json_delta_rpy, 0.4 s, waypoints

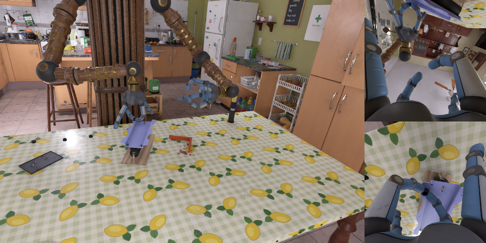R 432 -4 859, -1 1 -100, 86 51 0, 14, tips 0 -17 163, 133 0 168, 0 17 162, -132 0 168. L 548 249 1031, 1 -100 0, 50 0 -87, 28, tips 0 24 163, 144 0 159, 0 -24 163, -143 0 160. Base. Camera 1577 -231 1394, -83 37 -42, 38 92 6

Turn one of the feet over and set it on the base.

{"right": {"position": {"x": -0.7, "y": 0.9, "z": -1.5}, "rotation": {"roll": 0.1, "pitch": -0.1, "yaw": 0.1}, "grip": 0.05, "thumb": {"thumb_x": 0.0, "thumb_y": 1.0, "thumb_z": -0.8}, "index": {"index_x": 4.7, "index_y": 0.0, "index_z": -3.8}, "middle": {"middle_x": 0.1, "middle_y": -3.1, "middle_z": -1.7}, "ring": {"ring_x": 0.2, "ring_y": 0.0, "ring_z": 0.2}}, "left": {"thumb": {"thumb_x": 0.0, "thumb_y": -0.2, "thumb_z": -0.1}, "index": {"index_x": 2.6, "index_y": 0.0, "index_z": -2.6}, "middle": {"middle_x": 0.0, "middle_y": 0.6, "middle_z": 0.0}, "ring": {"ring_x": -4.0, "ring_y": 0.0, "ring_z": -4.0}}, "base": {"forward": 0.0, "left": -0.1, "turn_left": 0.0}}
